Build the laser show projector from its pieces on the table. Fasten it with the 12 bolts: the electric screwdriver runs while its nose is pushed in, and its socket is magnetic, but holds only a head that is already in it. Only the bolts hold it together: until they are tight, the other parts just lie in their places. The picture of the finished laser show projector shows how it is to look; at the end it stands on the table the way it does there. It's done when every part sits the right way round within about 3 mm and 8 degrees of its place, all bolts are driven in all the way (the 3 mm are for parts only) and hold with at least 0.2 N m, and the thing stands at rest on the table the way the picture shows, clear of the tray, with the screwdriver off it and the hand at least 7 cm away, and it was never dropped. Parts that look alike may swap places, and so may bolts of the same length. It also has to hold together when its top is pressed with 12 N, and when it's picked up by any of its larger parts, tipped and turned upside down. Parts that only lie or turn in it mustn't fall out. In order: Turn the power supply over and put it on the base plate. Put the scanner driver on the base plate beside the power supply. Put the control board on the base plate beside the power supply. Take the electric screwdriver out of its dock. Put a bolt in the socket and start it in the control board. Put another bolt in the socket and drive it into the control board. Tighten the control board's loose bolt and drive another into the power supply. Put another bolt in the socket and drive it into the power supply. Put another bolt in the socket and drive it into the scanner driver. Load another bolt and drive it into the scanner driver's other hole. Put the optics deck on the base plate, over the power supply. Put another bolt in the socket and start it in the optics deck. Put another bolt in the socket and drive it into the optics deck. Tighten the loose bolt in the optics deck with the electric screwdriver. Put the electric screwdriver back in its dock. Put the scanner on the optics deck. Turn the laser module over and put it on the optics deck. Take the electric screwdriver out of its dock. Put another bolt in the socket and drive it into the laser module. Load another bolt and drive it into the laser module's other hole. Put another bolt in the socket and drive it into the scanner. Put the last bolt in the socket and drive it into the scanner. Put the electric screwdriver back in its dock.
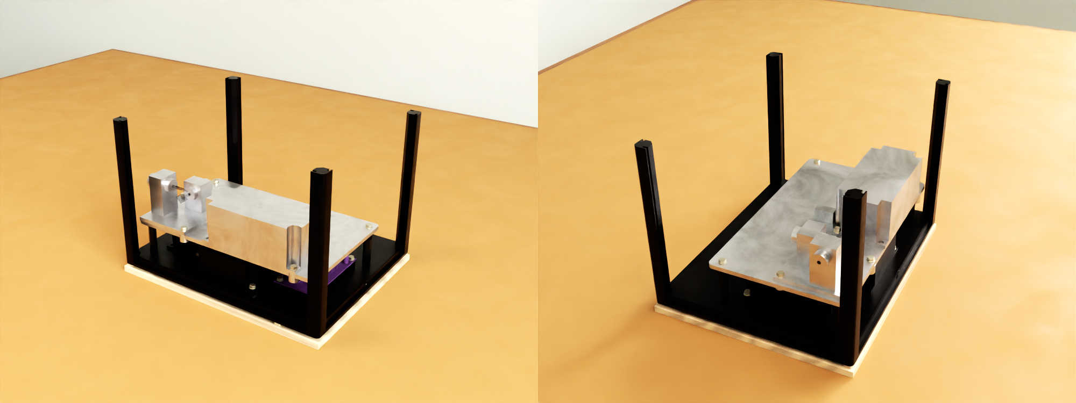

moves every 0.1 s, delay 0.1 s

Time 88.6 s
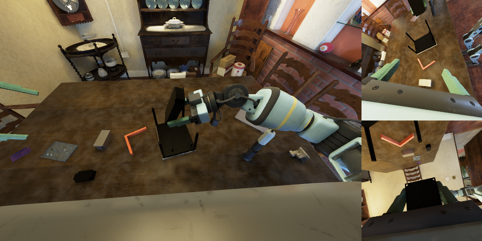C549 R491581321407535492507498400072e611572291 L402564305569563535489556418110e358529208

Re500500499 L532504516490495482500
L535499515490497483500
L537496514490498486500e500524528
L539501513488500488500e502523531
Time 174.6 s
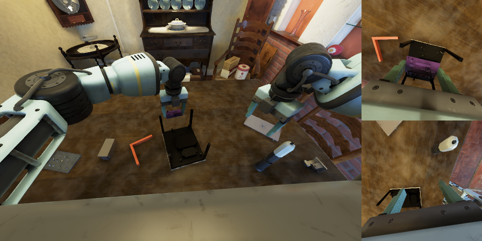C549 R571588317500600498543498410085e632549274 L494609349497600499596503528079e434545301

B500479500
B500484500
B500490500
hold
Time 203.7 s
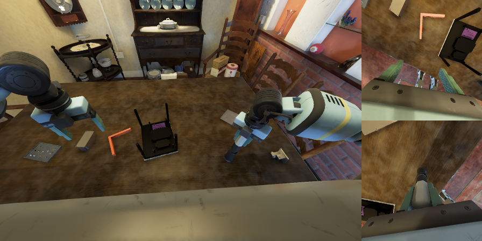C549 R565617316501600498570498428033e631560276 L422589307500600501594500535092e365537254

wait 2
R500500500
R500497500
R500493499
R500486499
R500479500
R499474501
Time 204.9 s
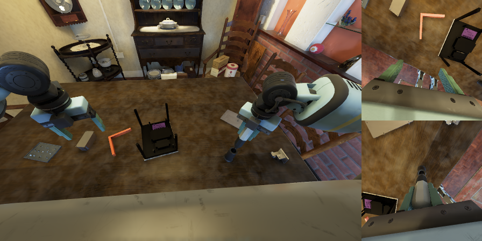C549 R565603315500600498570498428033e632555277 L422589307500600500594500535092e365537254

R501477499
R500483501
R499489501
R499494501
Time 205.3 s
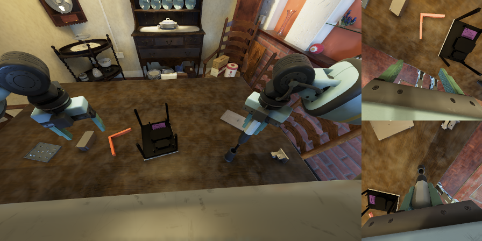C549 R566593315500600498570498428033e631552278 L422589307500600500594500535092e365537254

hold
R500499500
hold
hold
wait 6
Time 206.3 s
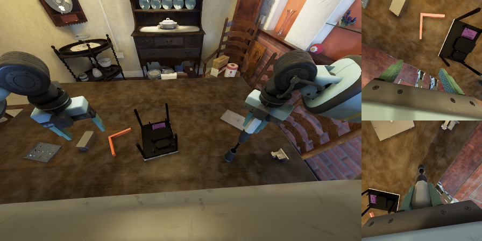C549 R566592316500600498570498428033e631551278 L422589307500600500594500535092e365537254

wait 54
R500497500
R500496500
R500493500
R500491500
R500490501
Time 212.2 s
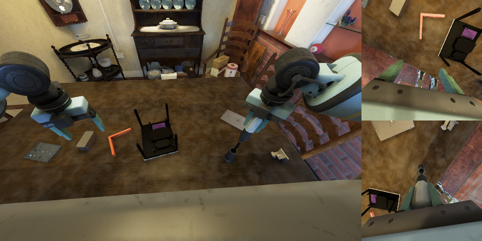C549 R566590316500600498570498428033e631551278 L422589307500600500594500535092e365537254

R500490501
R499492500
R499494500
hold
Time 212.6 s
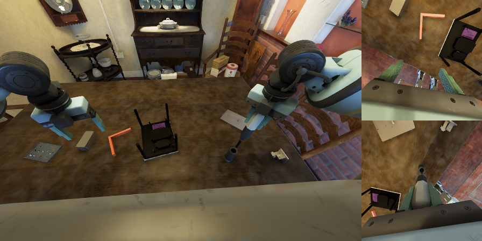C549 R565587316500600498570498428033e631550279 L422589307500600500594500535092e365537254

hold
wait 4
B500503500
B500506500
B500510500
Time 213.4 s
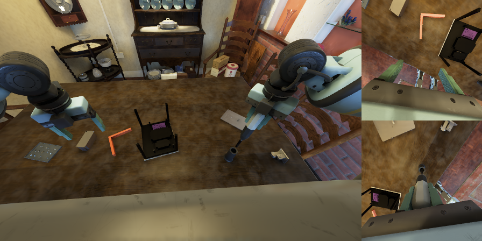C549 R565587316500600498570498428033e630550279 L422589307500600500594500535092e365537254

B500513500
B500516500
B500518500
B500521500
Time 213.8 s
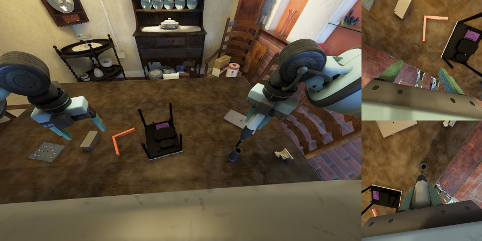C549 R565586316500600498570498428033e631550279 L422589307500600500594500535092e366537254

B500524500
B500527500
B500529500
B500531500
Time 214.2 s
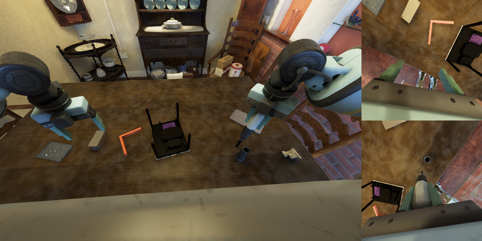C549 R565586316500600498570498428033e632550279 L422589307500600500594500535092e367537254

B500533500
B500535500
B500536500
B500538500
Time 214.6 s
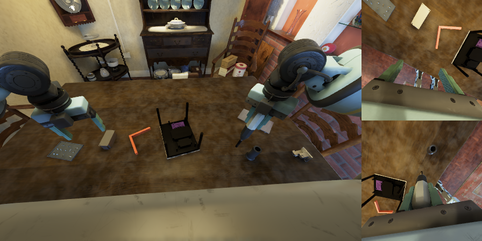C549 R565586316500600498570498428033e632550279 L422589307500600500594500535092e367537254

B500538500
B500539500
B500539500
B499539500
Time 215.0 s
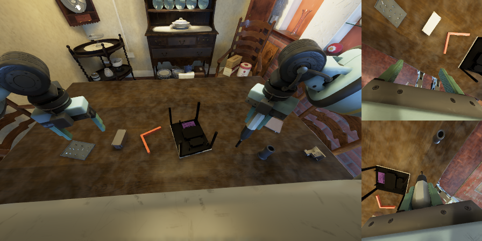C549 R565586316500600498570498428033e633550279 L422589307500600500594500535092e367537254

B499539500
B500538500
B500537500
B500536500
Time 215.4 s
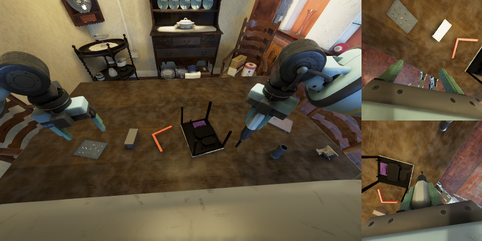C549 R566586316500600498570498428033e633550279 L422589307500600501594500535092e367537254

B500535500
B500534500
B500532500
B500529500
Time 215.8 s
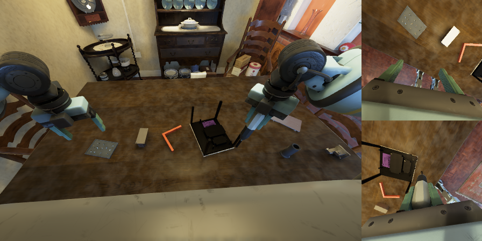C549 R566586316500600498570498428033e632550279 L422589307500600500594500535092e367537254

B500527500
B500524500
B500522500
B500519500
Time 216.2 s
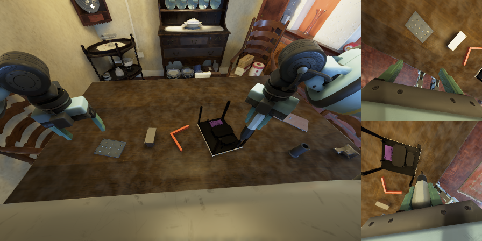C549 R566586316500600498570498428033e632550279 L422589307500600500594500535092e366537254

B500516500
B500513500
B500510500
B500507500
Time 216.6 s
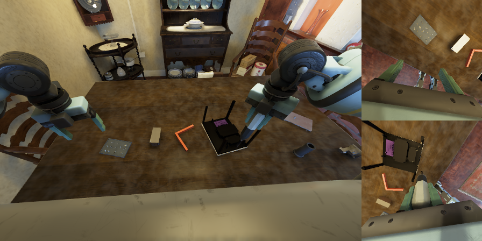C549 R566586316500600498570498428033e631550279 L422589307500600500594500535092e366537254

hold
hold
hold
hold
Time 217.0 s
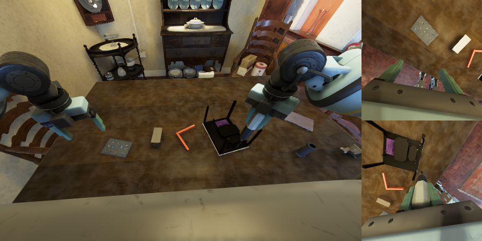C549 R565586316500600498570498428033e630550279 L422589307500600500594500535092e365537254

hold
hold
hold
hold
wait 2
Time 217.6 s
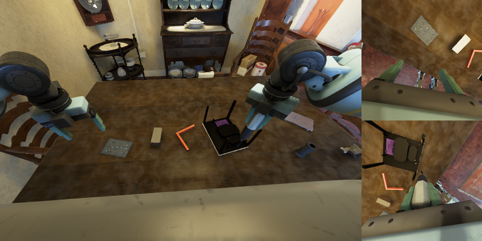C549 R565586316500600498570498428033e630550279 L422589307500600500594500535092e365537254

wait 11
L500501500500500500494
L499504501500498500500
L497508503500496500494
L495513506500494500494
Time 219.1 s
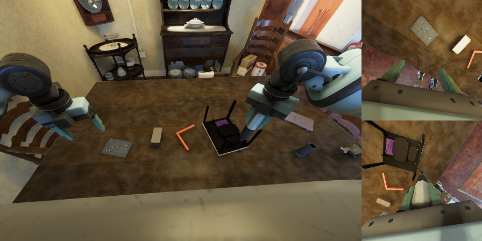C549 R565586316500600498570498428033e630550279 L421591308500600500593500537082e365537254

L494519508500492500494
L492526512500488500494
L490531515500485500494
L489536517500483500494
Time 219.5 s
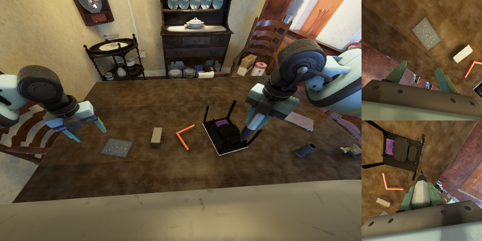C549 R565586316500600498570498428033e630550279 L418600312500600500587500550070e365540255

L488540520501481500494
L488542522501480500494e507511512
L488543524501480500494
L489543524501480500494
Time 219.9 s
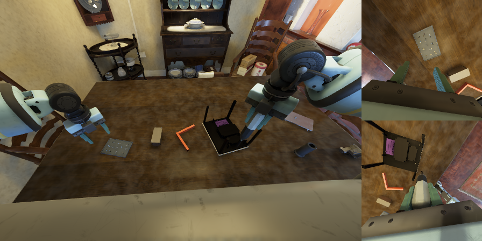C549 R565587316500600498570498428033e630550279 L413618322500600500569500573058e367546260

L489545521500480500494
L490544520500481500494
L491543518501482500494e513517516
L492539517501483500494
